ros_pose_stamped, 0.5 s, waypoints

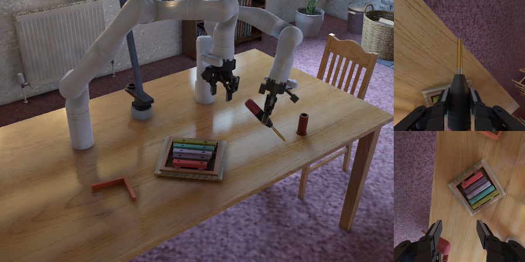R 528 28 340, 0 0 -100, -98 -17 0, 63. L 606 187 223, 7 -36 -93, 67 -68 31, 35. Camera 1621 -916 1126, -66 51 -55, 60 80 2
right_pose: {position: {x: 0.5278, y: 0.0283, z: 0.3401}, orientation: {x: -0.766, y: 0.643, z: 0.000, w: 0.001}}
right_gripper: {position: 0.0626}
left_pose: {position: {x: 0.6059, y: 0.1868, z: 0.2231}, orientation: {x: 0.915, y: 0.358, z: -0.034, w: 0.182}}
left_gripper: {position: 0.0346}

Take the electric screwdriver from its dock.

right_pose: {position: {x: 0.5288, y: 0.0290, z: 0.3407}, orientation: {x: -0.767, y: 0.642, z: 0.000, w: 0.002}}
left_pose: {position: {x: 0.5707, y: 0.1175, z: 0.2156}, orientation: {x: 0.749, y: 0.556, z: -0.160, w: 0.322}}
left_gripper: {position: 0.0000}
